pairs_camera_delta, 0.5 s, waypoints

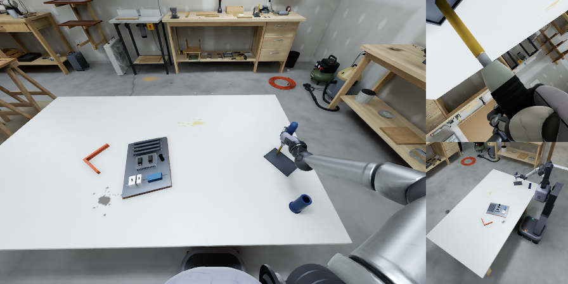R 372 -48 688, 63 -53 56, -77 -34 54, 0, tips 14 55 98, 18 60 105, 4 32 102, -10 44 100. Base. Head 0 50. Camera 1406, 0 -65 -76

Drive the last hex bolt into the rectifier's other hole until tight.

position x=-13 y=-9 z=+5 rotation rx=-0.2 ry=-13.4 rz=-15.7 thumb thumb_x=+1 thumb_y=+11 thumb_z=-6 index index_x=-1 index_y=-7 index_z=-2 middle middle_x=+0 middle_y=-4 middle_z=-2 ring ring_x=+0 ring_y=+1 ring_z=+1 | base forward=+0 left=+0 turn_left=+0.0
